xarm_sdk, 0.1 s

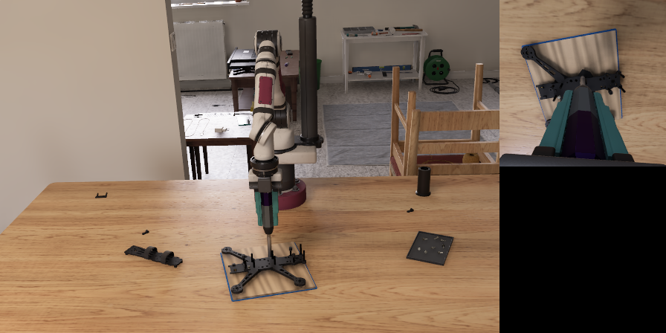R 394 -12 131, 0 1 -100, 0 100 1, 28. Camera 1703 94 830, -92 -10 -38, -9 99 -6
arm.set_servo_cartesian([394.4, -12.4, 130.6, 179.7, 0.0, 179.8])
arm.set_gripper_position(298)

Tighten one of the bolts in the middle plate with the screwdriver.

arm.set_servo_cartesian([394.3, -12.4, 127.8, 179.8, 0.2, 179.8])
arm.set_gripper_position(0)
